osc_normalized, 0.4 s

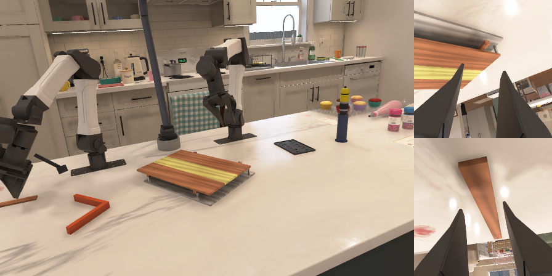R 212 -538 33, -4 -53 -85, 100 -6 0, 43. L 271 156 146, 55 -8 -83, 60 73 33, 41. Camera 1169 -317 412, -88 38 -30, 41 91 -7

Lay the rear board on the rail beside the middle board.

[0.003, -0.005, -0.075, 0.013, -0.001, -0.001, -0.15, 0.000, 0.000, 0.000, 0.000, 0.000, 0.000, -0.10]
